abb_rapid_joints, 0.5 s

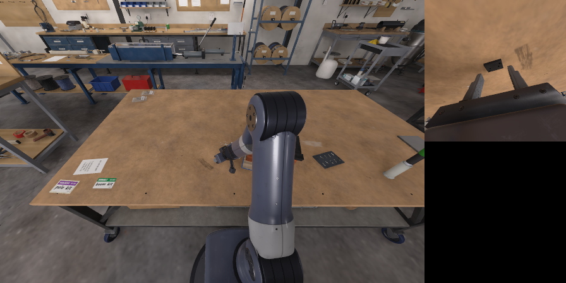R joints -7 40 106 70 13 -90, 534 108 40, 45 28 -85, -52 86 1, 56. Torso joints 430. Base. Head 0 45. Camera 22 154 698, 70 0 -71, 0 -100 0
MoveAbsJ [-6.9,39.8,106.0,70.2,13.3,-90.4], vmax, fine, tool0;
g_MoveTo 56.5;
Set_torso [430.0];
Set_base [0.0,0.0,0.0];
Set_head [0.0,45.4];

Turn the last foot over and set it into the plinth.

MoveAbsJ [-7.5,43.9,104.2,81.4,12.4,-101.7], vmax, fine, tool0;
Set_base [0.0,-0.2,0.0];
